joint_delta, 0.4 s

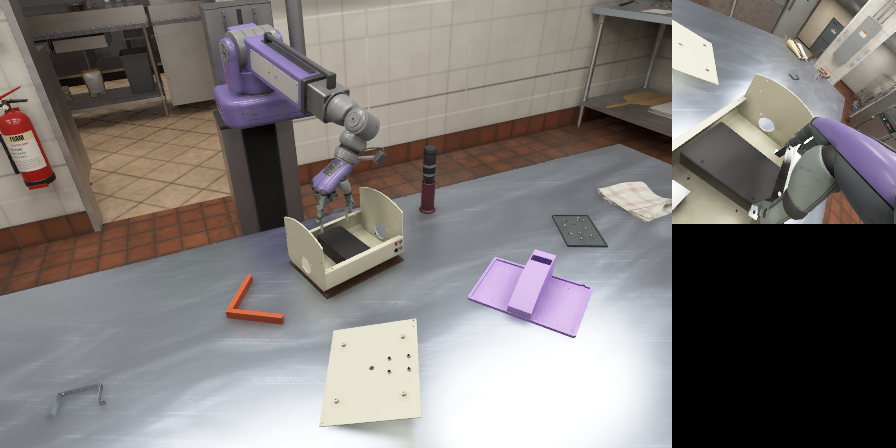R joints -16 78 59 -37 -82 99, 600 45 120, 1 0 -100, 25 -97 0, 46, tips 15 1 122, 15 92 122, 7 33 70, -8 29 64, -17 31 57. Torso joints 692. Base. Camera 1534 -251 711, -80 26 -53, 34 94 -6

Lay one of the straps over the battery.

R503493506504497510485t500515500i500492501m500500500r500500499l501499501
